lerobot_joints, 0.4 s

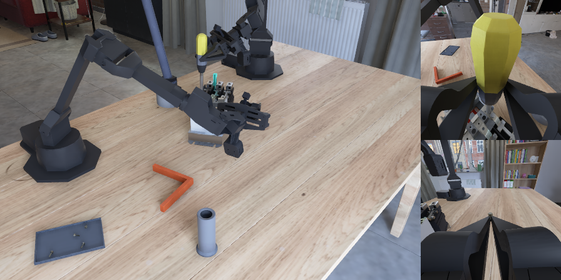R joints 30 34 87 90 66 59, 442 -39 150, -15 97 -21, 99 16 4, 2. L joints 57 13 90 65 53 94, 222 -47 245, -33 -82 -47, -93 38 -1, 30. Camera 1019 -832 664, -59 60 -54, 72 69 -1
{"right_j1.pos": 29.6, "right_j2.pos": 33.7, "right_j3.pos": 87.0, "right_j4.pos": 90.1, "right_j5.pos": 66.1, "right_j6.pos": 59.2, "right_grip.pos": 3, "left_j1.pos": 56.8, "left_j2.pos": 13.0, "left_j3.pos": 89.7, "left_j4.pos": 64.5, "left_j5.pos": 53.4, "left_j6.pos": 94.2, "left_grip.pos": 46}

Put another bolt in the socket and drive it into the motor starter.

{"right_j1.pos": 29.6, "right_j2.pos": 33.7, "right_j3.pos": 87.0, "right_j4.pos": 90.1, "right_j5.pos": 66.1, "right_j6.pos": 59.2, "right_grip.pos": 1, "left_j1.pos": 56.8, "left_j2.pos": 13.0, "left_j3.pos": 89.9, "left_j4.pos": 64.8, "left_j5.pos": 53.3, "left_j6.pos": 93.9, "left_grip.pos": 30}
